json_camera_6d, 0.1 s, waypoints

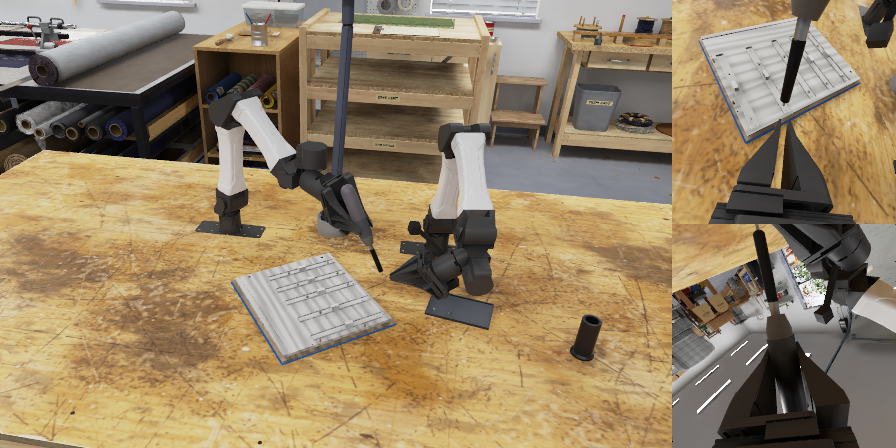R 59 7 1175, 59 41 -69, 78 -51 36, 31. L 134 118 1231, -77 48 41, 16 -47 87, 9. Camera 798, 2 -87 -49
{"right": {"position": [0.059, 0.007, 1.175], "rotation": [0.206, 0.751, 0.627, 0.778, -0.515, 0.361], "gripper": 0.031}, "left": {"position": [0.134, 0.118, 1.231], "rotation": [-0.613, -0.737, -0.285, 0.164, -0.472, 0.866], "gripper": 0.009}}

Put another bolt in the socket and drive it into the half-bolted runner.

{"right": {"position": [0.067, 0.025, 1.179], "rotation": [-0.012, 0.731, 0.682, 0.776, -0.424, 0.467], "gripper": 0.027}, "left": {"position": [0.137, 0.123, 1.235], "rotation": [-0.615, -0.736, -0.284, 0.164, -0.472, 0.866], "gripper": 0.009}}
